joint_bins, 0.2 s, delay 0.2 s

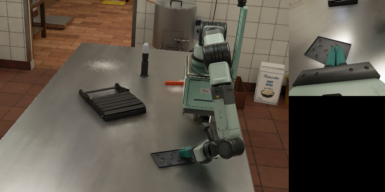R joints -88 81 15 73 -54 87 -12, 85 400 21, 70 -50 -51, -59 -81 0, 6. Camera 143 1740 874, 7 -90 -42, -99 -11 6

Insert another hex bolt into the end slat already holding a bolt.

128 126 128 130 128 128 128 13
